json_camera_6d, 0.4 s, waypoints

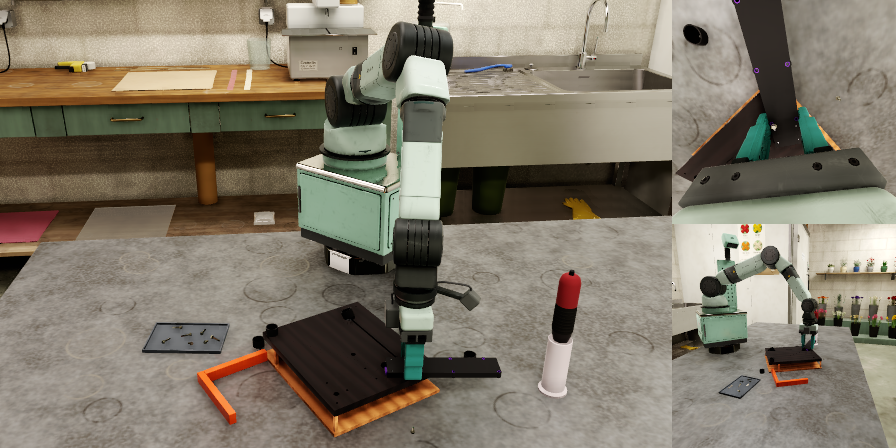R 125 231 1078, 0 91 41, 0 41 -91, 40. Camera 712, 0 -92 -40
{"arm": {"position": [0.125, 0.231, 1.078], "rotation": [1.000, -0.005, 0.003, 0.004, 0.409, -0.912], "gripper": 0.040}}

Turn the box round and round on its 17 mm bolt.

{"arm": {"position": [0.129, 0.230, 1.080], "rotation": [0.951, -0.127, 0.282, 0.310, 0.393, -0.866], "gripper": 0.001}}
